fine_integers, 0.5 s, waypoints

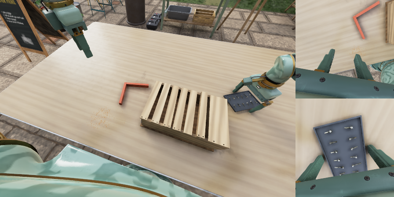R 611 -341 13, 0 0 -100, 86 50 0, 110. L 452 330 245, -1 0 -100, -50 -86 1, 49. Base. Head 18 57. Camera 196 22 460, 52 17 -84, 31 -95 0
61126,-34135,1329,-15653,-27208,37,10976,45165,33033,24511,30285,-8165,-91,4891,0,0,0,3133,9932

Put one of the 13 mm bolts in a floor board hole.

61075,-34183,5285,-15645,-27205,47,10976,45161,33021,24544,30285,-8165,-84,4891,0,26,1,3127,9931
